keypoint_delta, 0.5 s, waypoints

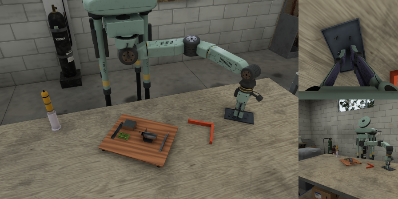R 474 756 923, 0 100 0, -58 0 -82, 12. Base. Camera 779, -1 58 81, 100 1 0

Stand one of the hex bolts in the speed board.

R499503500498499497504499505
